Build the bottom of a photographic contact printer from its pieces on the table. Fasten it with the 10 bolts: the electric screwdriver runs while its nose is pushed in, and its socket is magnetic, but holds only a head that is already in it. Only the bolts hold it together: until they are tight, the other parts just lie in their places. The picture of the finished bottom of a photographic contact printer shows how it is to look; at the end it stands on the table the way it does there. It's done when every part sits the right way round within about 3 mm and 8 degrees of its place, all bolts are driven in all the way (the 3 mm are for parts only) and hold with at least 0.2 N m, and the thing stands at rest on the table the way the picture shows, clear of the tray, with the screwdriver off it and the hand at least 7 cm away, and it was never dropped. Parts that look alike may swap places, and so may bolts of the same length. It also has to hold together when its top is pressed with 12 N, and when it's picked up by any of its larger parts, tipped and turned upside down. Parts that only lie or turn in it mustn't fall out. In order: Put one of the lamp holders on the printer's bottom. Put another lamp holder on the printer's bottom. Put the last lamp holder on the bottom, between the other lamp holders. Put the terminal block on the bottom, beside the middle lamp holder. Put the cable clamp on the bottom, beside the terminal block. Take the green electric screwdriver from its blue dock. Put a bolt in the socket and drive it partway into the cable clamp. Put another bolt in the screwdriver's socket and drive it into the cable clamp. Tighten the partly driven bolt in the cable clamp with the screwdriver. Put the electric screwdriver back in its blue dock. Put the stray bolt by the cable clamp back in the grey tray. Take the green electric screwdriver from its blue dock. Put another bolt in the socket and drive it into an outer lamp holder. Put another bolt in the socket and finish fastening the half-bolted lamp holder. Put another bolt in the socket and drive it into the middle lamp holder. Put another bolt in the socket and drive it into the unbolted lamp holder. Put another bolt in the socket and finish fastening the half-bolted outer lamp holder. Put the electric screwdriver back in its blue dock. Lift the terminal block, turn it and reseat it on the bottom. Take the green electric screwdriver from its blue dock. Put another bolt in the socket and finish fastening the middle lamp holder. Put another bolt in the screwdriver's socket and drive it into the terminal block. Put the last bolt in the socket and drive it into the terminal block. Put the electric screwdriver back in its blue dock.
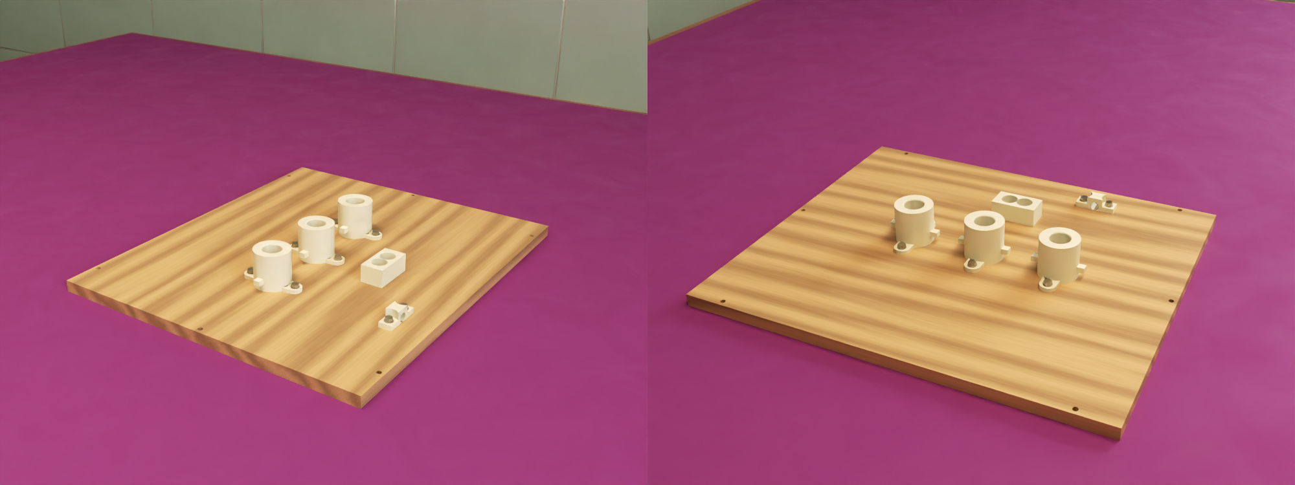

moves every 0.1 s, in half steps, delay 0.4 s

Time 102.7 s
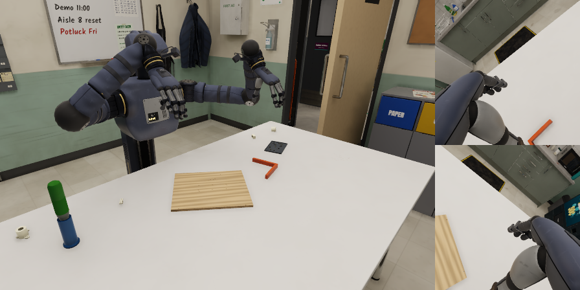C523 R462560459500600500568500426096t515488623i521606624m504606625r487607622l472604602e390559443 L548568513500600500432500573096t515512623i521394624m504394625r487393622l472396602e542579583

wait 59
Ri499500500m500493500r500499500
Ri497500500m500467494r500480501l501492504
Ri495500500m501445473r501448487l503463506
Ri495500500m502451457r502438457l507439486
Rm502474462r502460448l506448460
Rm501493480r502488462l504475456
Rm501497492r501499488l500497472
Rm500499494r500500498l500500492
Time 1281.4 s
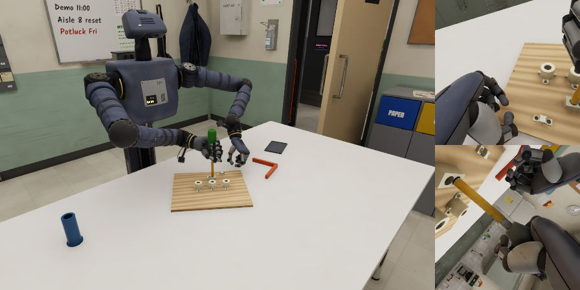C523 R501619489548506412586515548000t536563603i520534572m506533572r491528569l479528568e420580457 L518645519469591471432500574003t518466607i518440608m506456574r490460566l478461559e538575624

hold
hold
hold
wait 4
Rm499510484
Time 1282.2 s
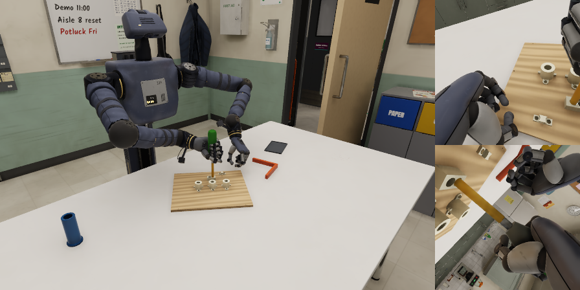C523 R501620489548506412586516548000t536563603i520534572m506533572r491528569l479528568e420580457 L518645519469591471432500574003t518466607i518440608m506456574r490460566l478461559e538575624

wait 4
Rr499512481
hold
hold
R498500501
hold
R500502500503500501500
Rm500510484
R498500501
R498500501
R500502500
hold
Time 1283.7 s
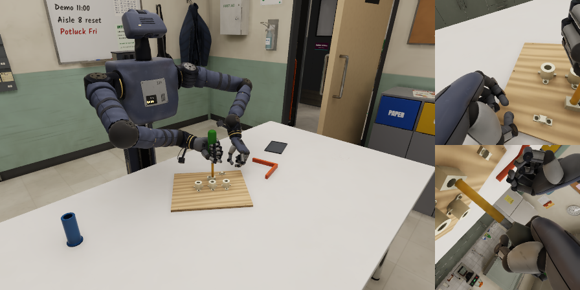C523 R501620489548507412586515548000t536563603i520534572m505533572r491528569l479528568e420580457 L518645519469591471432500574003t518466607i518440608m506456574r490460566l478461559e538575624

R500500500
hold
hold
hold
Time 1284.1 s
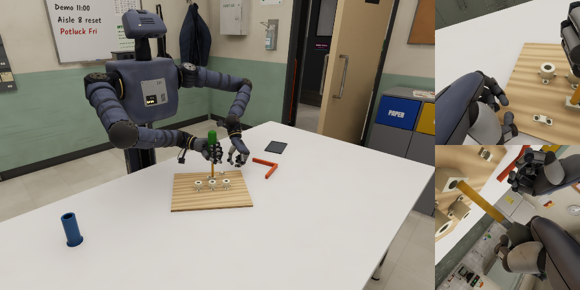C523 R501621489548507412586515548000t536563603i520534572m505533572r491528569l479528568e420581457 L518645519469591471432500574003t518466607i518440608m506456574r490460566l478461559e538575624

hold
hold
hold
hold
hold
hold
hold
hold
Rr498512481
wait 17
Rr499512482
hold
hold
Rl499511479
hold
hold
R498500501
R499504498
R499508498i502509484
R499508498
hold
R499506498
hold
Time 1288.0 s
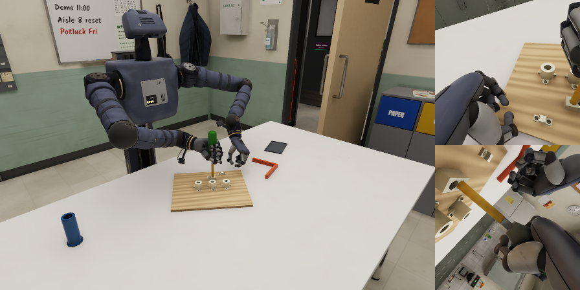C523 R501621489548507412586515548000t536563603i520534572m505533572r491528569l479528568e420581457 L518645519469591471432500574003t518466607i518440608m506456574r490460566l478461559e538575624

R498506501
hold
hold
hold
